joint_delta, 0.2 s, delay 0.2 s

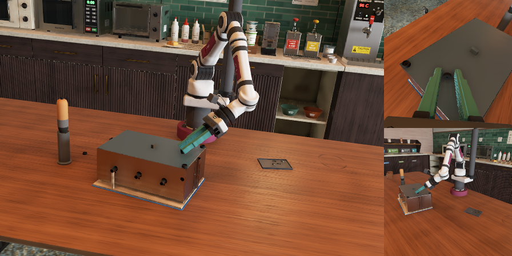R joints -28 41 104 -88 71 -62, 455 20 900, 40 -70 -59, -87 -50 1, 23. Camera 1500 181 1355, -93 -13 -35, -16 98 8

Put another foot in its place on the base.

R635421441890351143500
